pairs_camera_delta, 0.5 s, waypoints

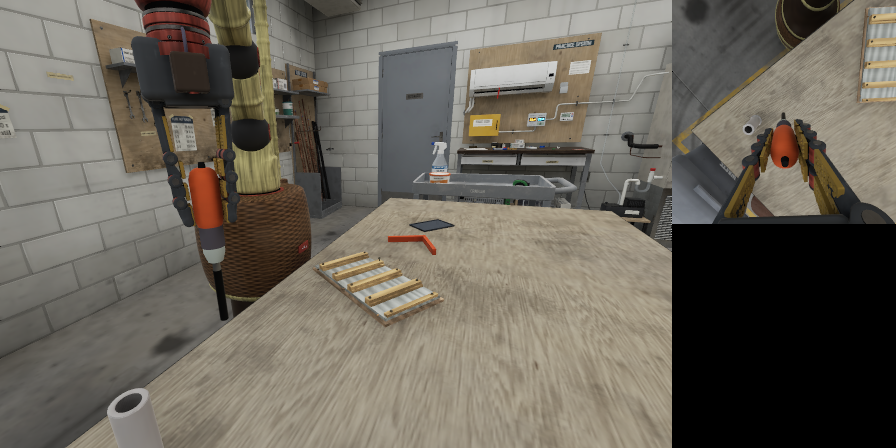R -162 -22 380, 4 96 29, 86 -18 48, 34. Base. Camera 1141, -3 -95 -29

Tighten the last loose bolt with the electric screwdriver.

position x=+106 y=-33 z=+150 rotation rx=+0.4 ry=+0.0 rz=-0.2 grip=-33
